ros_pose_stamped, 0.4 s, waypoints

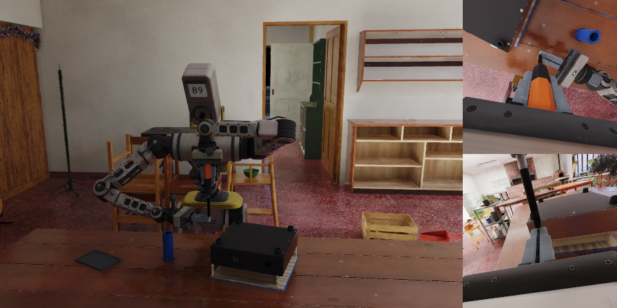R 300 33 131, 18 98 0, 98 -18 0, 3. L 300 39 286, 0 1 -100, 2 -100 -1, 27. Base. Camera 1741 262 702, -97 -9 -21, -9 100 -1
right_pose: {position: {x: 0.3001, y: 0.0325, z: 0.1307}, orientation: {x: -0.543, y: -0.455, z: -0.542, w: 0.452}}
right_gripper: {position: 0.0026}
left_pose: {position: {x: 0.3000, y: 0.0391, z: 0.2863}, orientation: {x: -1.000, y: -0.009, z: 0.000, w: 0.003}}
left_gripper: {position: 0.0270}
base: {forward: 0.0000, left: 0.0000, turn_left: 0.000}

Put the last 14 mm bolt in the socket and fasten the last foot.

right_pose: {position: {x: 0.3007, y: 0.0317, z: 0.1313}, orientation: {x: -0.543, y: -0.452, z: -0.542, w: 0.455}}
right_gripper: {position: 0.0054}
left_pose: {position: {x: 0.2980, y: 0.0390, z: 0.2783}, orientation: {x: -1.000, y: -0.007, z: -0.002, w: 0.002}}
left_gripper: {position: 0.0075}
base: {forward: -0.0006, left: 0.0000, turn_left: 0.000}
